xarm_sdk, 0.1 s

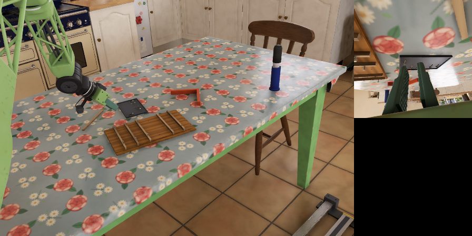R 949 22 49, 46 -43 -78, 63 78 -5, 18. Base. Camera -150 -360 633, 86 10 -50, 8 -99 -7
arm.set_servo_cartesian([949.4, 22.4, 49.2, -176.0, 39.0, 143.6])
arm.set_gripper_position(147)
base.move(0.0, 0.0, 0.0)

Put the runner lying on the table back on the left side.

arm.set_servo_cartesian([948.9, 55.7, 48.9, -176.3, 41.7, 152.4])
